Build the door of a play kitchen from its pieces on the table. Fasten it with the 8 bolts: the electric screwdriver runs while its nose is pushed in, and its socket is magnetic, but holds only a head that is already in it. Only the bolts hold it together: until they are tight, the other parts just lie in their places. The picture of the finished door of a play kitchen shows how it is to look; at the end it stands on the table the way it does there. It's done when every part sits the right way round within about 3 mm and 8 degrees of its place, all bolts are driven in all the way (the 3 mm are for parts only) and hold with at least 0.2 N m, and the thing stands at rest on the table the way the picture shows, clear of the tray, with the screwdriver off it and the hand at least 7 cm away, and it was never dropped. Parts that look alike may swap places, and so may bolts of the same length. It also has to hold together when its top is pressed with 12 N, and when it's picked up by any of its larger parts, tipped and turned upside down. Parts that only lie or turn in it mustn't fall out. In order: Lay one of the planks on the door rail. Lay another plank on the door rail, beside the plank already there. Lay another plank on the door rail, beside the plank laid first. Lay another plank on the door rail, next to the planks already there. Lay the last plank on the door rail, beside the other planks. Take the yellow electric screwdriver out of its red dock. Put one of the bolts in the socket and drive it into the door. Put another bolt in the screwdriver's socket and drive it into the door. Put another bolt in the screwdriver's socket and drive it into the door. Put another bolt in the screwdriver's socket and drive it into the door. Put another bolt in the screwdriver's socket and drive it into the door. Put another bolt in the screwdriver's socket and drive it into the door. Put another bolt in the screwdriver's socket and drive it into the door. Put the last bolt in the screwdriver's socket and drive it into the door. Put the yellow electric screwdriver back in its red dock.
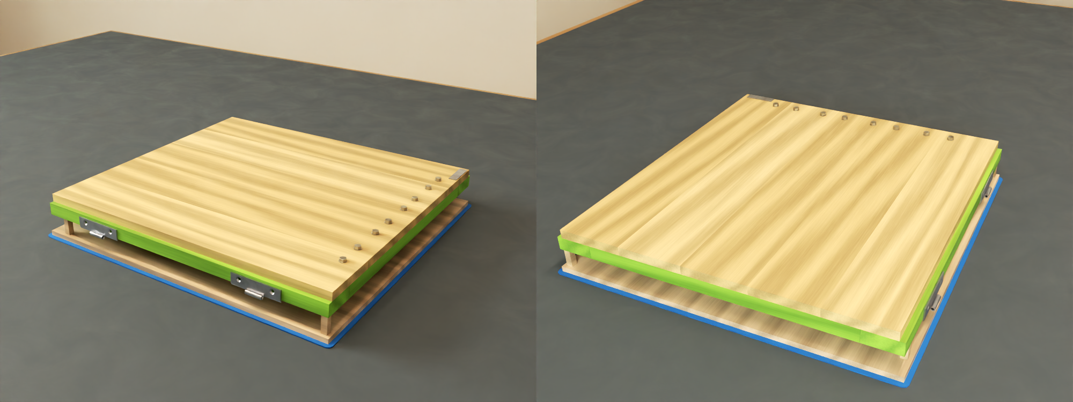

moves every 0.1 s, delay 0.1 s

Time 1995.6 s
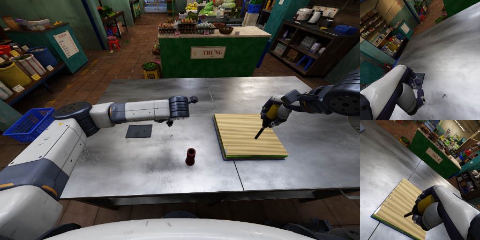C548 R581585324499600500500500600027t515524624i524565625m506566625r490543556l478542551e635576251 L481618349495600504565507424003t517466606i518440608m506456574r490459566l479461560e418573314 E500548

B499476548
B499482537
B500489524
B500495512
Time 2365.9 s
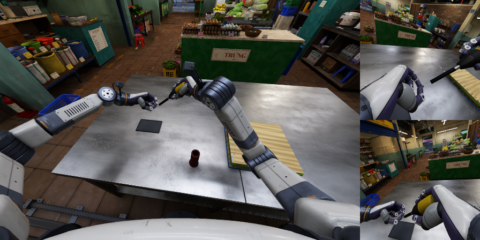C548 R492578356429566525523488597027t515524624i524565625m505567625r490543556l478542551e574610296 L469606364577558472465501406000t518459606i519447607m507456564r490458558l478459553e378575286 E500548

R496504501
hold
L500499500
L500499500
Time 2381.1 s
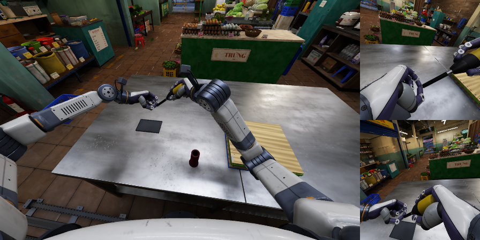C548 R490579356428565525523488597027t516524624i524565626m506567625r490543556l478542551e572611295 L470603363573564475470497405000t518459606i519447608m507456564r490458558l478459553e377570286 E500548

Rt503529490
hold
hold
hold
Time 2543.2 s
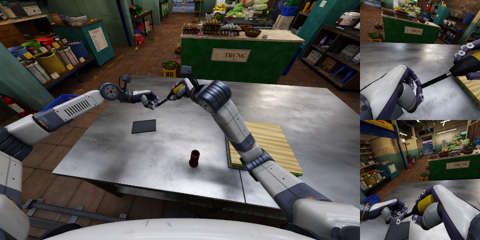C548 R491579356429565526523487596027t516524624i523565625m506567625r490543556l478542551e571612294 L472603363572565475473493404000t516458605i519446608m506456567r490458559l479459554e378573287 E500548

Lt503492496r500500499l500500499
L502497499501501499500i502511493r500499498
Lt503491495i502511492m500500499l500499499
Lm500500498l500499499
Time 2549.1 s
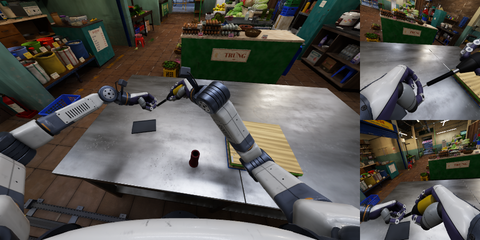C548 R490580356429565526524487596027t516524624i524565625m507567625r490543556l478542551e571613294 L468607365573564475471495404000t518459606i519449607m507456570r490459562l479460556e378577286 E500548

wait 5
Ri498489496
hold
Rm499486495
hold
hold
Rt502529490
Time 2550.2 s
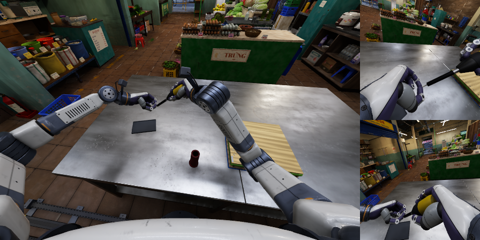C548 R490580356429565526524487596027t516524624i524565625m506567625r490543556l478542551e571613294 L468607365573564475471495404000t518459606i519449607m507456570r490459562l479460556e378577286 E500548

hold
hold
hold
hold
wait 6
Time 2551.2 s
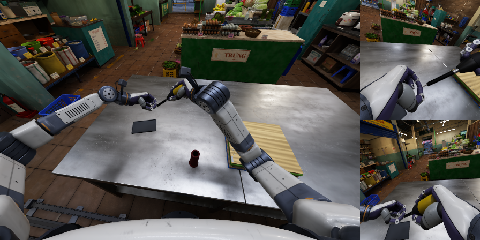C548 R490580356429565526524487596027t516524624i524565625m506567625r490543556l478542551e571613294 L468607365573564475471495404000t518459606i519449607m507456570r490459562l479460556e378577286 E500548

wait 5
R503499499 L498500500
R513497499500499498500 L489501501t500501500i500498500m500500502r500500501l500501501
R525497499499497495500 L479500500501499502500t499505500i499494500m500501503r500500502l500500502
R536505502498495492500 L474495492502498507500t499507500i499492500m500501504l500500502
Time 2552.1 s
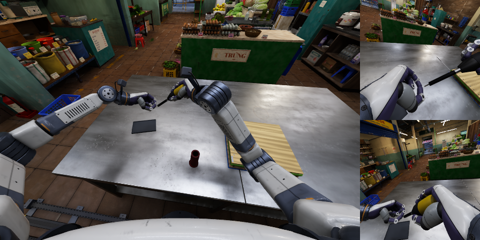C548 R494579356430566526522486597027t516524624i524565625m506567625r490543556l478542551e575611294 L465607365573564475471495404000t518459606i519447607m507456571r490459562l478460557e377576284 E500548

R542514505497494489500t502529490 L473489482503497511500m500500502r500500502l500500502
R545519508496494488500 L474485476503496513500m500499502r500500502
R544519509497493488500 L476485475504496513500
R543520508497493487500 L477485476504496514500r500501501
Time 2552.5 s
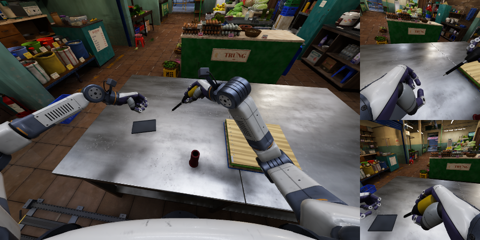C548 R509585358437576518513488598027t516524624i524565625m506567625r490543556l478542551e587609291 L455604359565574480476495403002t517466606i518440607m507457574r490459565l478460559e370570277 E500548

R544519507497493487500m500486494 L477487475503496514500
R544516507497493487500 L477486475503496514500
R545513507498493487500 L475486475503497514500
R546507508498493486500 L475486476503497514500
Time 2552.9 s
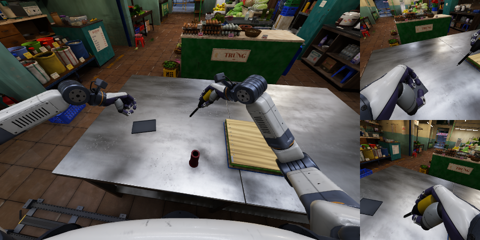C548 R528594361451587509501491600027t516524624i524565625m506567625r490543556l478542551e600604286 L444599349549586489483497401003t517466606i518440607m507456575r490460566l478460559e364562266 E500548

R548503509499493486500 L475487476502496514500
R549499509499492486500 L476486476502496514500
R549498507500492486500 L477486476502496514500
R548498508500493486500 L477486476502496514500
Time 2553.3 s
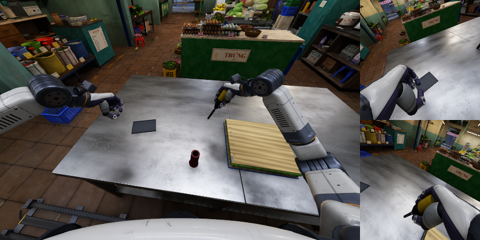C548 R551596365471596502487494599027t516524624i524565625m506567625r490543556l478542551e612595283 L432592338529596495490498400003t517466606i518440607m507456575r490460566l478460559e359556253 E500548

R546501507500493486500 L476487475501496515500
R540505506500494488500 L476487476501496514500
R533510504500495490500i498489497 L477488478501497513500
R519516501499497494500 L482491482501498511500
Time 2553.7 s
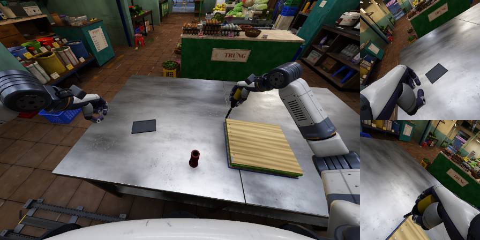C548 R569598367487599500477497597027t516524624i524565625m506567625r490543556l478542551e616590281 L422588329511599499496499400003t517466606i518440607m507456575r490460566l478460559e358554246 E500548

R508518500 L487493487501498508500
R502512500 L493496494500499504500
hold
hold
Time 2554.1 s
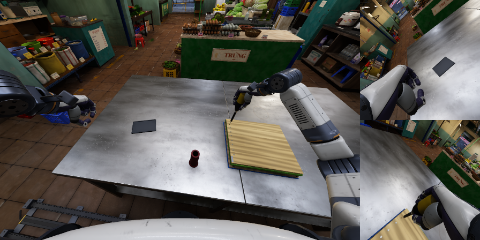C548 R574604368492600499474499597027t516524624i524565625m506567625r490543556l478542551e618591278 L416585324500600500499500400003t517466606i518440607m507456575r490460566l478460559e358553241 E500548

hold
hold
hold
hold
hold
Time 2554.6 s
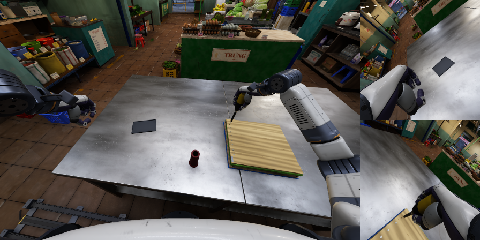C548 R574604368492600499475499597027t516524624i524565625m506567625r490543556l478542551e618591278 L416585324500600500499500400003t517466606i518440607m507456575r490460566l478460559e358553241 E500548

hold
L500500499
hold
hold
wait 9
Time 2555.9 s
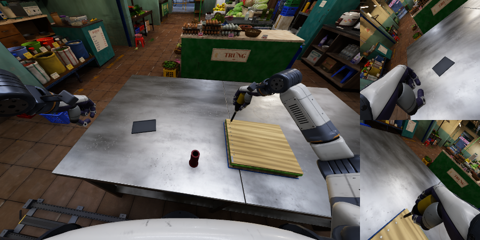C548 R574604368492600499475499597027t516524624i524565625m506567625r490543556l478542551e618591278 L416585324500600500499500400003t517466606i518440607m507456575r490460566l478460559e358553241 E500548

hold
Rt501529490
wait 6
Rt502529490
hold
hold
hold
hold
hold
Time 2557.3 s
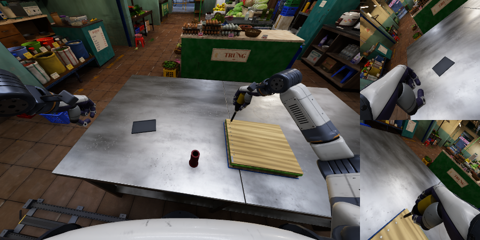C548 R574604368492600499475499597027t516524624i524565625m506567625r490543556l478542551e618591278 L416585324500600500499500400003t517466606i518440607m507456575r490460566l478460559e358553241 E500548

hold
hold
hold
hold
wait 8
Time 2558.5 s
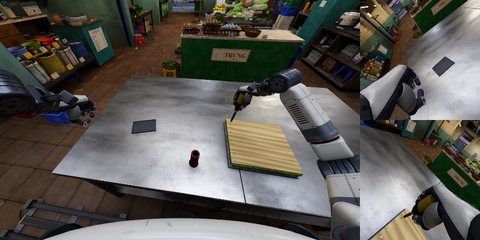C548 R574604368492600499475499597027t516524624i524565625m506567625r490543556l478542551e618591278 L416585324500600500499500400003t517466606i518440607m507456575r490460566l478460559e358553241 E500548

Ri499489497
hold
hold
hold
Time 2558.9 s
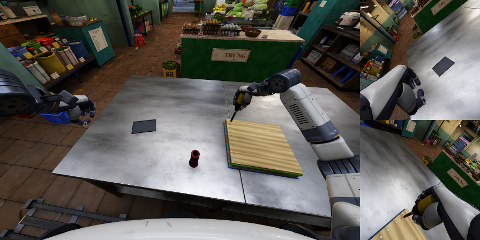C548 R574604368492600499475499597027t516524624i525565625m506567625r490543556l478542551e618591278 L416585324500600500499500400003t517466606i518440607m507456575r490460566l478460559e358553241 E500548

hold
hold
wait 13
Rt503529490
hold
